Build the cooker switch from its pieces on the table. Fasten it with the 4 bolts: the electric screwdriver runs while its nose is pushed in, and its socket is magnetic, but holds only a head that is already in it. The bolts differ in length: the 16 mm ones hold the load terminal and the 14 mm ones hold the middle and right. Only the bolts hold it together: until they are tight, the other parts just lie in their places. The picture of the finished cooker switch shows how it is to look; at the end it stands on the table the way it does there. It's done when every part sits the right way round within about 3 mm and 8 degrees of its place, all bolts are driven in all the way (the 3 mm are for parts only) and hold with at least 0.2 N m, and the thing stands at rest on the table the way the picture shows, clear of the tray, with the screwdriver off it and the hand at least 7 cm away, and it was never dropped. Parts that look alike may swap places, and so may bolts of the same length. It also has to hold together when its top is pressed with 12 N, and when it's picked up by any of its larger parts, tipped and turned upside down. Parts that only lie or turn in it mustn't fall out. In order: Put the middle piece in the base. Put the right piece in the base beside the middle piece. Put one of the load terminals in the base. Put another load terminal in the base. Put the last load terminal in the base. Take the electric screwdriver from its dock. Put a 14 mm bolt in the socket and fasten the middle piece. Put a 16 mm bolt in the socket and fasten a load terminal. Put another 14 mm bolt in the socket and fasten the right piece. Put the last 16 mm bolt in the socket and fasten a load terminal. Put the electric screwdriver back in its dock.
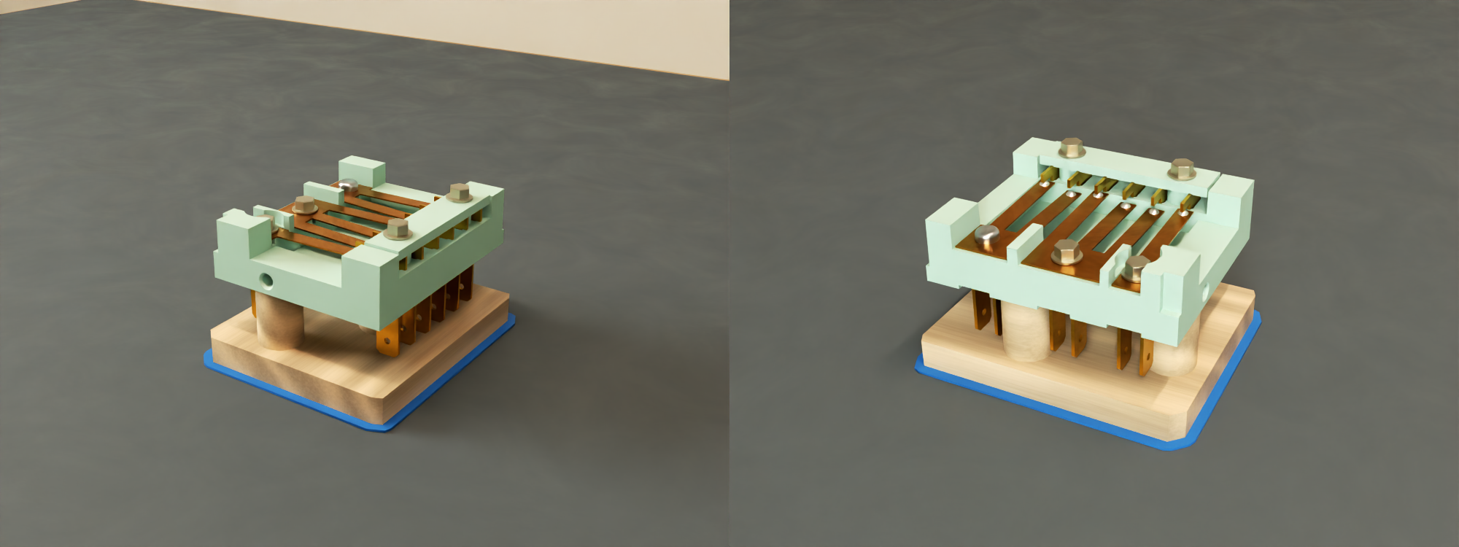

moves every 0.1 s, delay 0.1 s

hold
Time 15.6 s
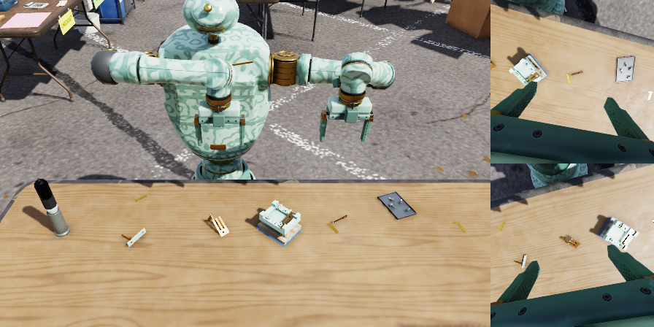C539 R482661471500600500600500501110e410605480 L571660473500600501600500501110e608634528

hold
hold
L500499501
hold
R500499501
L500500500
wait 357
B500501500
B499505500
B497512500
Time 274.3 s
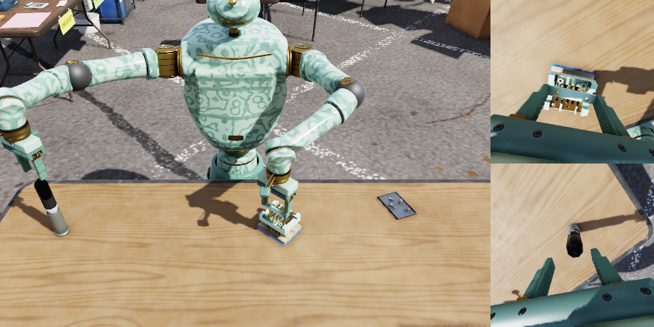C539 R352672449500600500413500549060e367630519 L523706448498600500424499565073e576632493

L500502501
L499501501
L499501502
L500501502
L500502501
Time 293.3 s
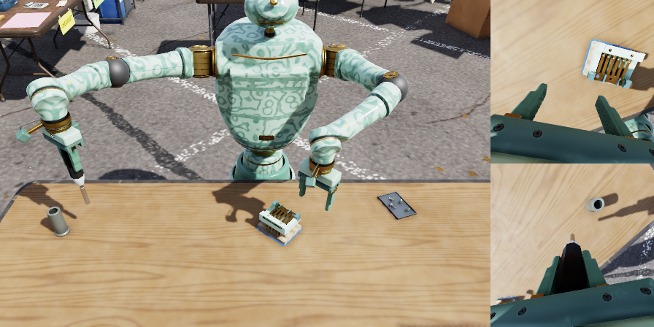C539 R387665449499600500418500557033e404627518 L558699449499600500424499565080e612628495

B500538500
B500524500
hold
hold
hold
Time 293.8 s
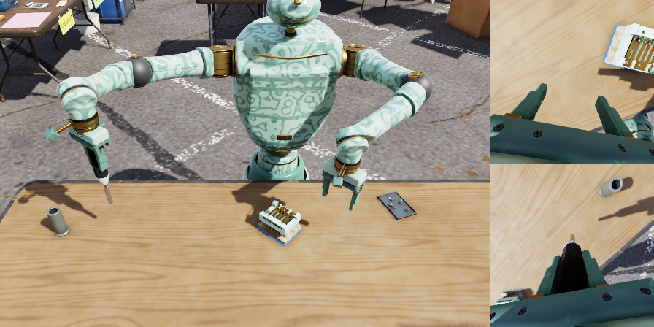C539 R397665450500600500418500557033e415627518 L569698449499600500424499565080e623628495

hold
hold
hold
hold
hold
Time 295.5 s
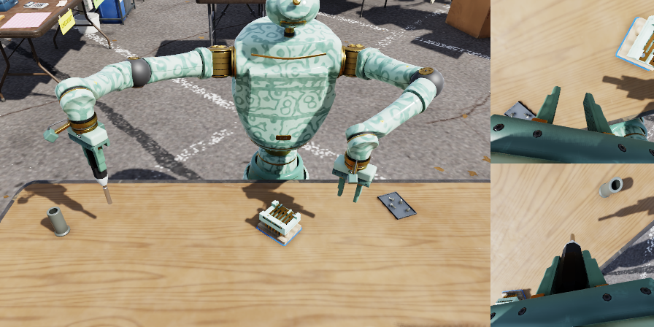C539 R397665450500600500418500557033e415627518 L582700458499600499412500548039e637627502

L544505527501481500500e538496527
L544505527501481500486
L544504527501481500500
L545501527500481500500
L546503528500480500500e531502538
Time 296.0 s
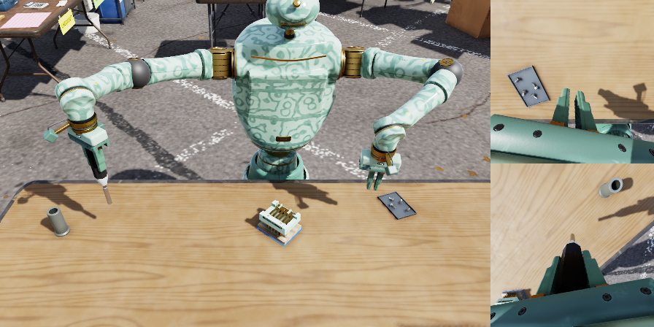C539 R397665449500600500418500557033e415628518 L605703471499600499401499515011e657627519

L545507528501481499500
L542508527501482499500
L538508525501484500500
L527506518501488500500
L517503511500493499500
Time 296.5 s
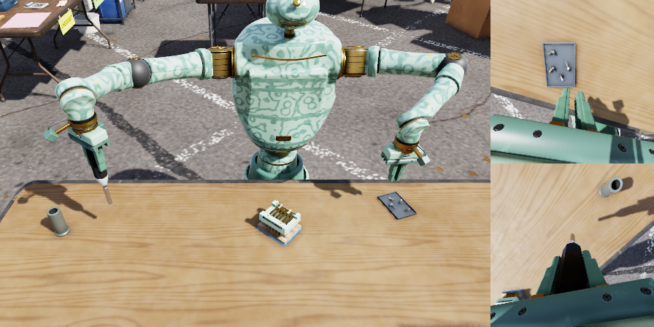C539 R397665450500600500418500557033e415627518 L625706484499600499401499485011e669632538

L508501505500497499500e504507508
hold
hold
hold
hold
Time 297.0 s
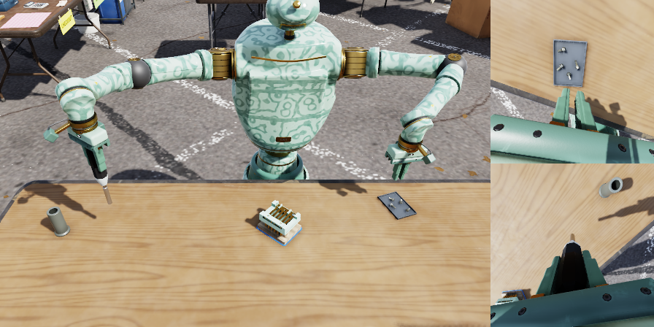C539 R397665450500600500418500557033e415628518 L627707485500600499402499482011e670633541

hold
hold
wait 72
L500502502500498500500
L500509505500492500500
L498518509500485500500e502511502
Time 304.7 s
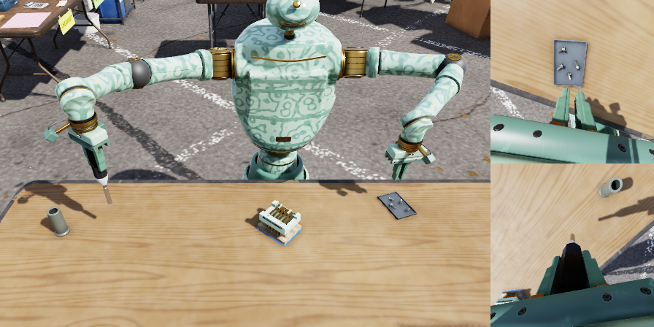C539 R397665450500600500418500557033e415628518 L627708486500600499402500479011e670634541

L497528511500478500500
L496532511500475500500
L496526510500479500500
L497517509500486500500
L499508505
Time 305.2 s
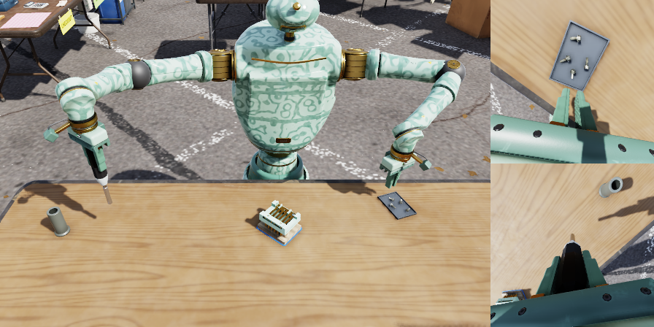C539 R397665450500600500418500557033e415628518 L625721491500600500416500445011e670639540

hold
hold
hold
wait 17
L500501500500499500500
L502505498499498500500
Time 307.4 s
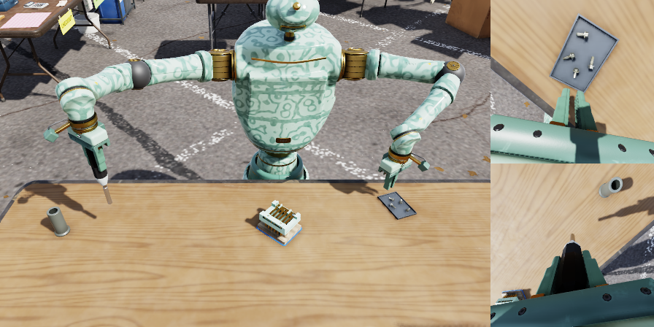C539 R397665450500600500418500557033e415628518 L625723491500600500418500443011e670639540

L504510496499497500500e500507499
L505514495500497500500
L504515495500497500500
L502513496500498500500
L501509498
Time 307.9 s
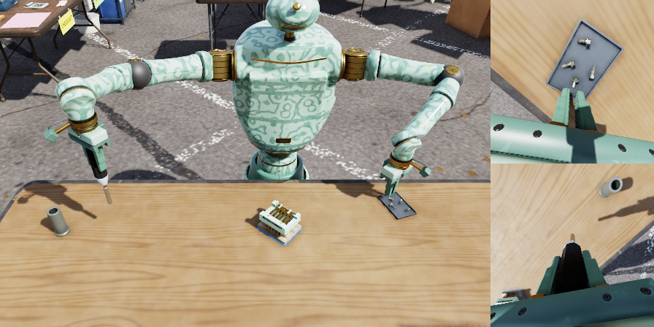C539 R397665450500600500418500557033e415629518 L626729489500600500421500439011e669642537

L501506499
L500505500
L500504501
L500503501500499500500
L500502500
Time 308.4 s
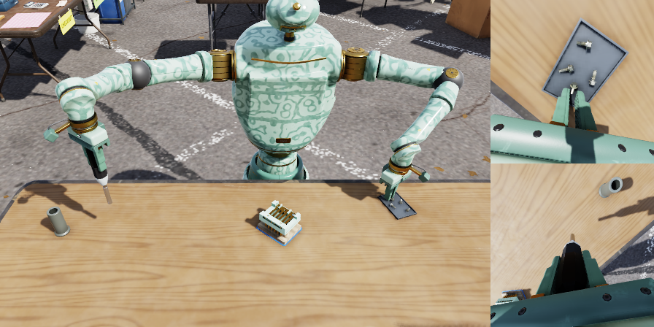C539 R397665450500600500418500557033e415629518 L626732488500600500421500439011e669643536

L500502501
L501501501
hold
hold
hold
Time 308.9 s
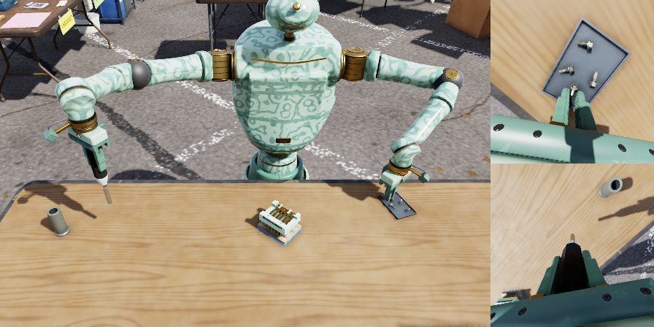C539 R397665450500600500418500557033e415629518 L627733488500600500421500438011e669643536

hold
hold
hold
hold
L500500501500500500489
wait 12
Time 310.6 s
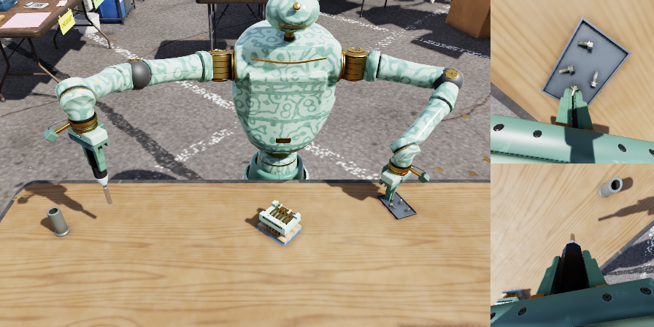C539 R397665450500600500418500557033e415629518 L627733488500600500421500438004e669643536

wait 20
R505498500500500499500 L501498501
R512498499500500498500 L501496500
R524498497501500496500 L500490500
R536499495501500493500 L499485500
R546499493502500491500 L496482498498502501500
R550497492502500490500 L492481495496505501500
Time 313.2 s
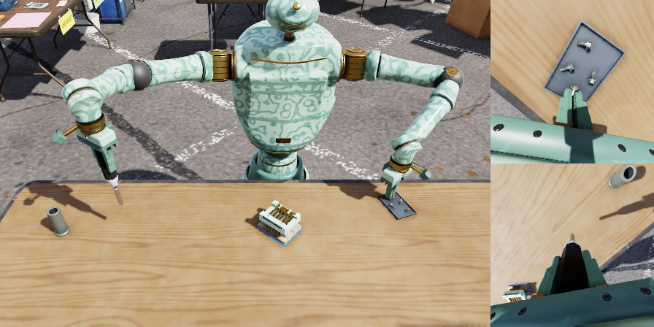C539 R409666448507600501418505558033e416629516 L626728488500600499421500438004e670642538

R551497492502500490500 L485482491494509501500
R553498493501500490500 L478486486491513501500
R552499494501500490500 L472489481488517501500
R552498493502500489500 L467489477485519500500
R551497492502500489500 L465489477484520499500
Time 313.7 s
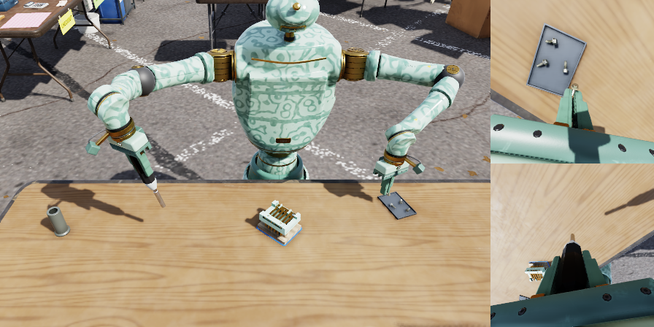C539 R436665443525597504420518558033e421633510 L616721481497599484410490458004e668641533

R552498492502500490500 L463490477483520498500
R552498493502500490500 L462491478483520497500
R551497493502500489500 L462490479483520496500
R549497493501500489500 L462490479483519495500e483500476
R549497493501500490500 L461489477482519494500
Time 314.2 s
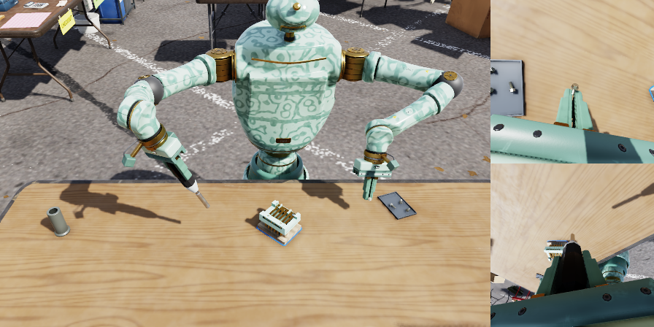C539 R463665439543590508425530559033e429637503 L596716468492590457401490497004e660641521

R550497493502500490500e520514485 L462490478482518493500
R552498493502500489500 L464492479482518492500
R552499492502500489500 L465492478482517491500e476505476
R552497491501500490500 L464488478482516490500
R549499493501501490500 L464488480482515489500
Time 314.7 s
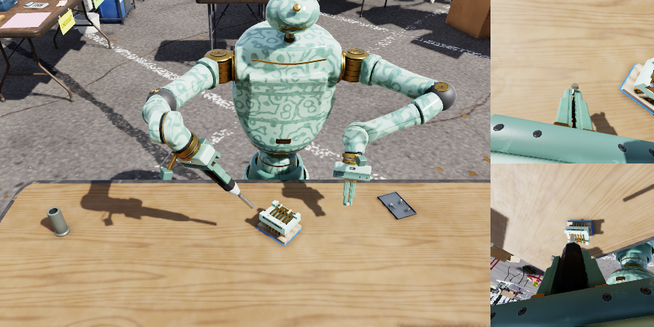C539 R490665435558580511431541560033e441643495 L577711456487574434405509530004e648643507

R548501493501501490500 L465491479482514489500
R542504494501500492500 L464491477481514488500
R534505498501500494500 L464490477481513487500
R524506501 L467490480482511487500
R517508502 L470491482483509487500
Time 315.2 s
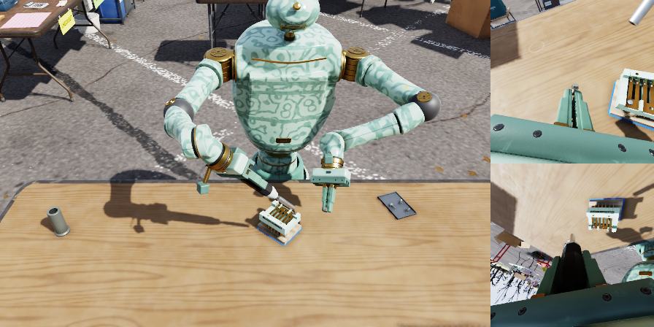C539 R512667432569572512438549561033e451649491 L558706444483553417420541544004e631647497

R511508502 L476493486487507490500
R508507502 L483495491491504493500
R504504502 L491496496495502496500
hold
R500498501500500499500
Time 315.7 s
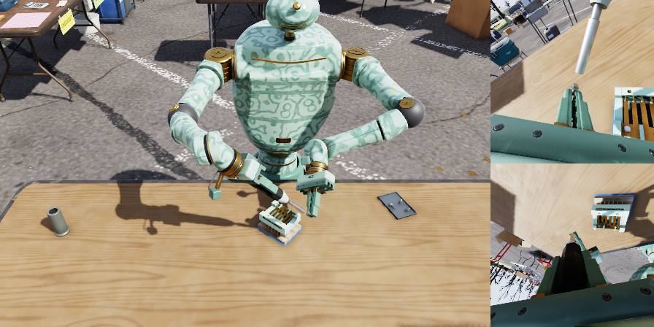C539 R517672433569572512438549561033e453652491 L548703438482541411431559541004e623648493

R500498501
hold
hold
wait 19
L498498500499500500500
L497497498499501500500
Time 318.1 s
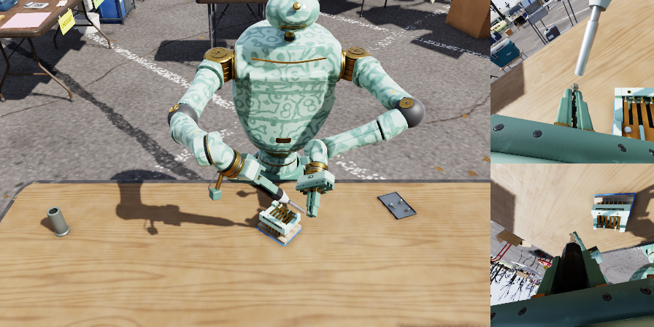C539 R517672433569571512438549561033e453652491 L549703438481541411431559541004e622648493

L496497498
L496497498499501501500
L496496499
L496496500
L497496501
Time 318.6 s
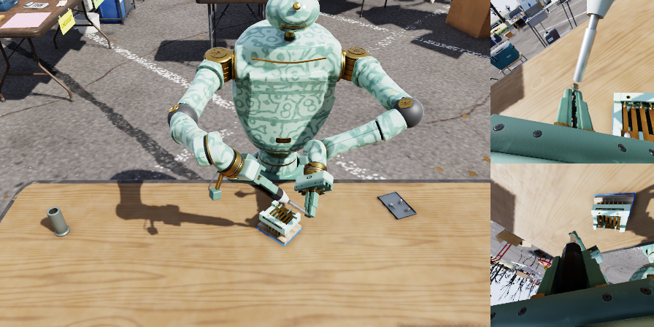C539 R517672433569571512438549561033e453652491 L546702437480539410431559542004e621647493

L498497501
L498497501
L498497501
L498497501
L500499501
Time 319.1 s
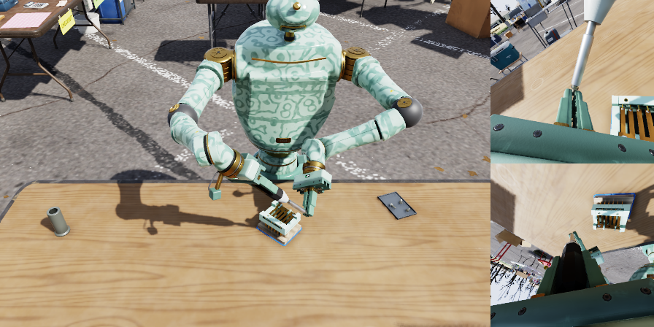C539 R517671433569571513438549561033e452652491 L545701437480540410431559541004e620647493

hold
hold
hold
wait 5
L499498500
L498497500
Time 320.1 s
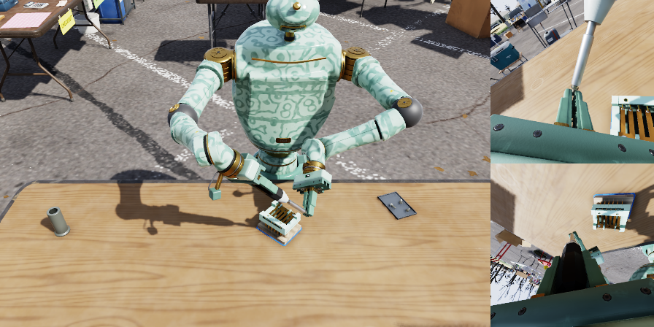C539 R517671433569571512438549561033e453652491 L545701437480540410431559542004e621647493

L498497499
L499498498
L499499498
L499499498
L499499499501498499500
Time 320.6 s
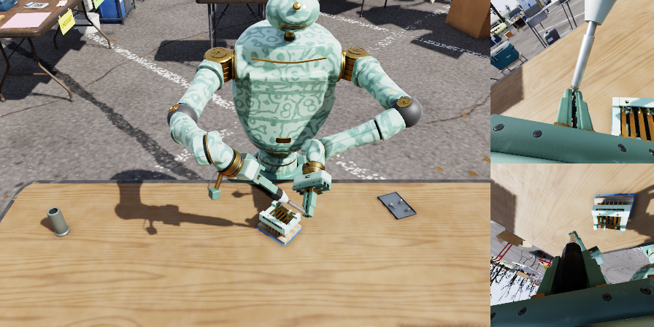C539 R517671432569571512439550561033e452652491 L545701436480540410431559542004e620647493

L499498501503497498500
L499498502504496497500
L500497503505496497500
L500497502505495497500
L500497502504496497500
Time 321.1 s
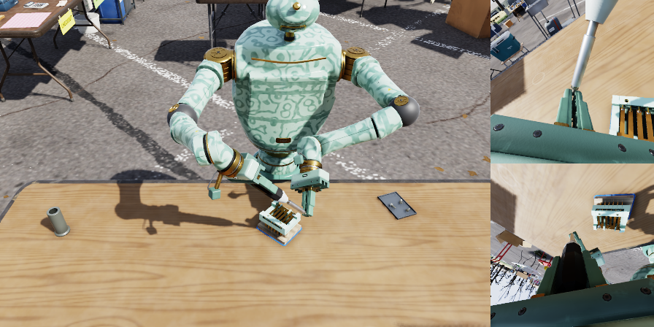C539 R517671432569571512438550561033e452652491 L545701437489548413431559541004e617645492

L498496502503498498500
L497495501501499499500
L496494500
L495493500
hold
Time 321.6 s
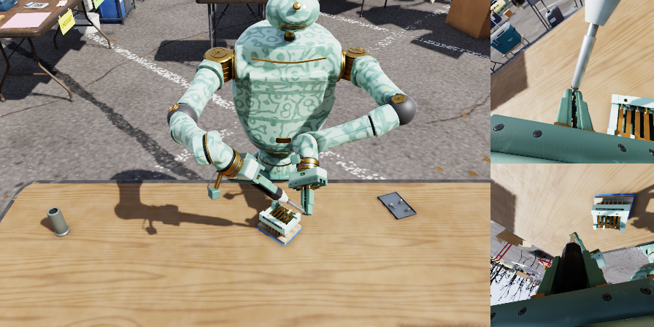C539 R516671432569571512438550561033e452652491 L545700437493551414431560541004e615644491

hold
L500498501
L501499501
L501500501
L501501500
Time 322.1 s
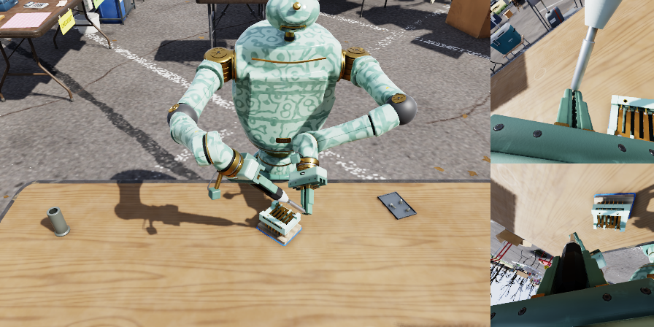C539 R517671432569571512439550561033e452652491 L545700437492551414431560541003e615644491

hold
L501500501
hold
hold
hold
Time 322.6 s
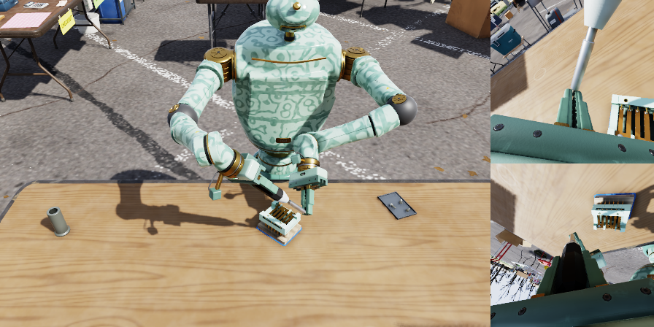C539 R517672432569571512438550561033e452652491 L545700437492550414431560541003e615644491

L500500500500500500515
L500500500500500500514
hold
hold
hold
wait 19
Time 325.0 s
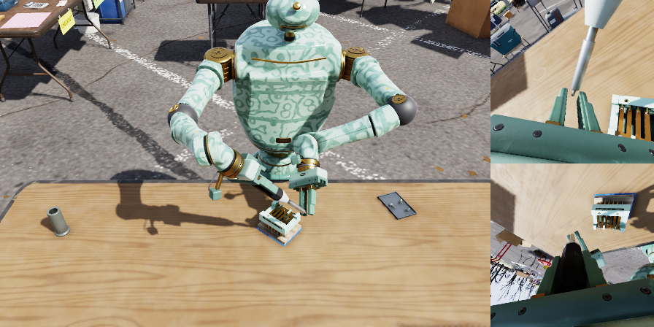C539 R517672433569571512438549561033e453652491 L545701437492550414431560541017e615644491

hold
hold
hold
hold
hold
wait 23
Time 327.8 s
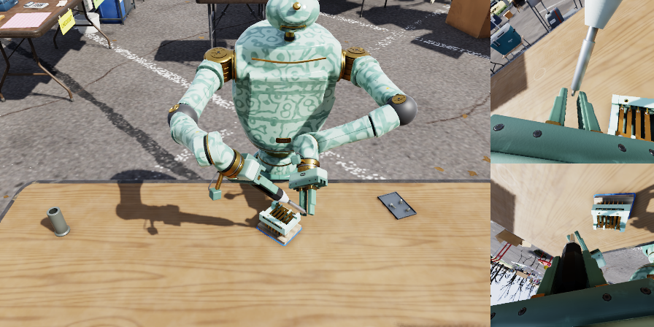C539 R517672433569571512438549561033e453652491 L545701437492550414431560541017e615644491

R499498501 L500498502
R497495501 L500496506
R495492502500500501500 L500493512
R495491510499500505500 L501488520
R496493520498500511500 L503483525500499501503
R501495532496500518500 L506480527501497503500
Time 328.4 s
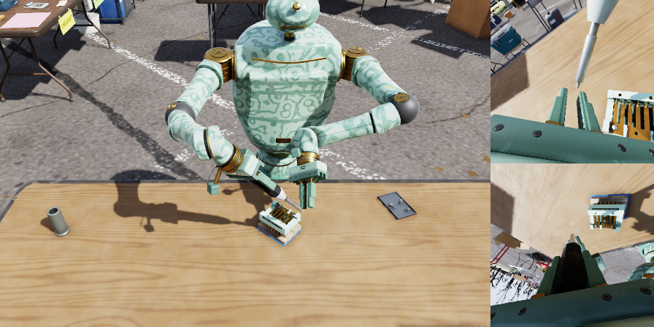C539 R515669436563577511434545561033e449650492 L546696444492550414431559541020e617642492

R507497540496500522500 L509481526503495508494
R512499543496500524500 L514488521506490516500
R513502540497500523500 L519498515509484523500
R513508531497499518500 L523505510510480528500
R511513521498499513500 L525509507511477530500
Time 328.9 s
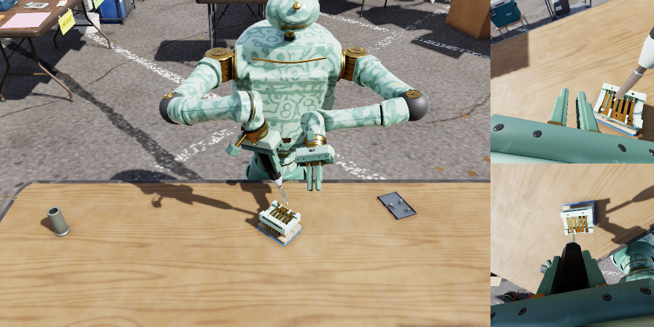C539 R520671456527596504421520558033e448643492 L554692454493558419409528529014e628644495

R508514511499500507500 L526511505511475530500
R506511504500500503500 L527511505511474530496e527511515
R503507501 L526511507511473529500
L524509507511473528500
R500499500 L524509508511472527500
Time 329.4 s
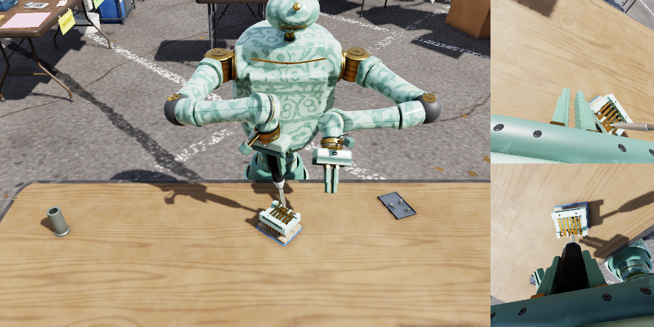C539 R523677458521598504420515558033e451644491 L567698457494570429405474482010e642650503

L525510507511471526500
R500498501500500501500 L525511507511470525500
L525510506511470523500
L525509507511468523500
L525508506511467522500
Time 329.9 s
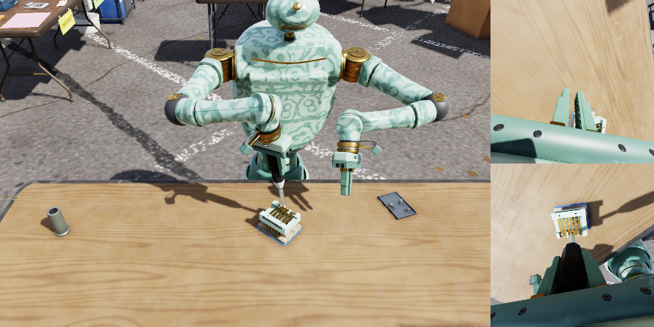C539 R523677458520598504420514558033e451644490 L580703461496581442450448431010e652654513

L525510507511467520500
L525511507510466519500
L525511507510466519500
L525511506510465518500
L525511506510464516500
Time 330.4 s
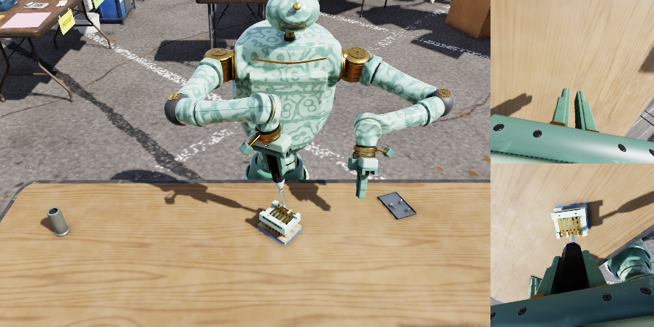C539 R523677458520598504420514558033e451644490 L594709464497590456521458412010e660655522

L524509506510464515500e508495511
L524508506510463514500
L524508507510463513500
L525509507510463511500
L525509507510462510500
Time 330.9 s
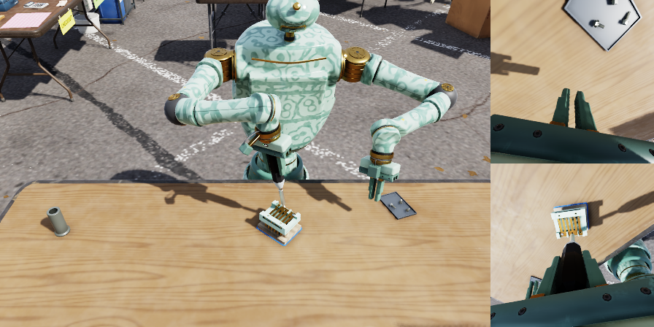C539 R523677458520598504420514558033e451644490 L607714467498596472580485443010e664653528

L525509507510462509500
L525509507509462508500
L525510507509461506500
L525510508510460505500
L525510508509460504500
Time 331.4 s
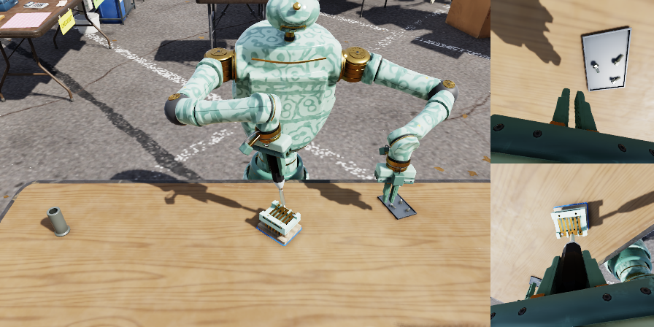C539 R523677458520598504420514558033e451644490 L620720470499599489600502510010e666653532

L526510507508462503500
L522508506507467501500
L517505505506474500500
L510502504504484500500
L505500503502493500500
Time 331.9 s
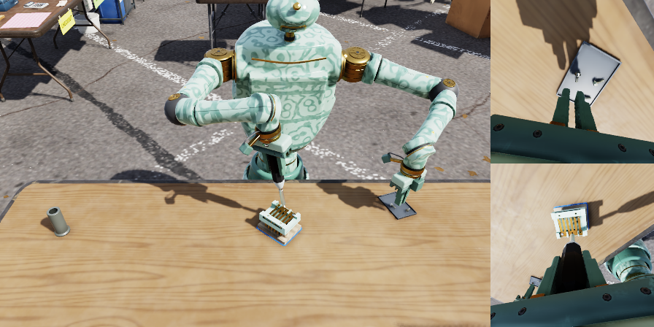C539 R523677458520598504420514558033e451644490 L630723473499600501580500560010e667652534

L502499501
hold
L500499500500500500500
L500499501
hold
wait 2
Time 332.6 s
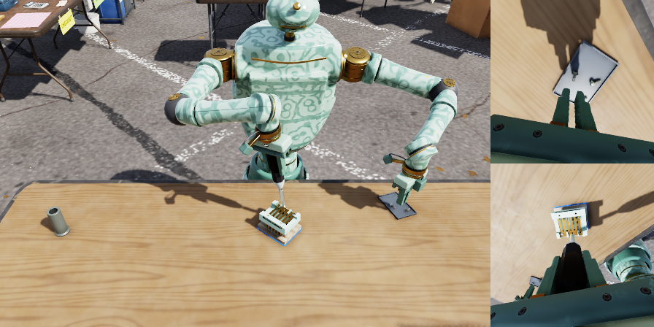C539 R523677458520598504420514558033e451644490 L631723473499600501579500561010e667652534

hold
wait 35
R501499501
R502501501
R502503500
R500504500499500500500
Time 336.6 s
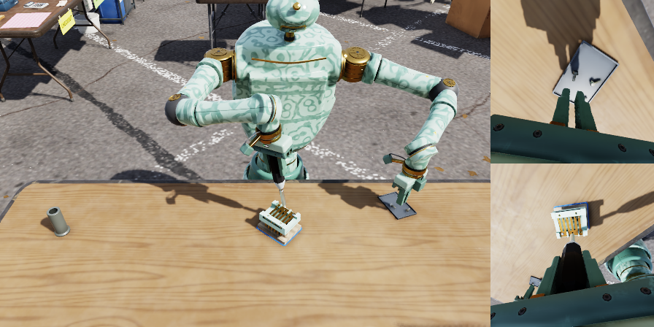C539 R523678458520598504420514558033e452644490 L631723473499600501579500561010e667652534

R499503501
R499503502
R500503502
R500502501
R499501501
